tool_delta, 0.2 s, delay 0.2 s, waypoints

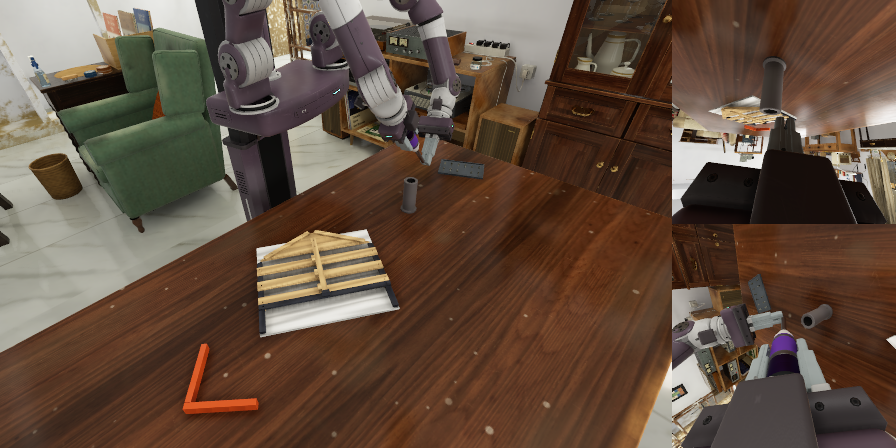R 160 402 825, 41 75 51, -36 65 -67, 35. L 233 517 918, -32 71 -63, 85 -9 -52, 2. Base. Camera 1423, -3 63 78, 100 5 0

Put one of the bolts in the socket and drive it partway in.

R499495502501500500465 L499500501499501499498 B500500500
